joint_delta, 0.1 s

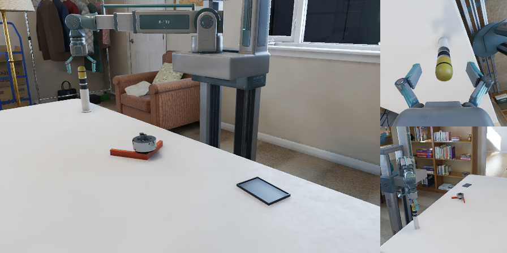R joints 48 90 66 66 0 -91 71, 447 -434 190, -1 1 -100, -88 47 2, 96. Torso joints 688. Base. Camera 1104 983 405, -66 -68 -31, -72 69 0

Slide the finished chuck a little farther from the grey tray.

R499538500500500462501500 B500500500
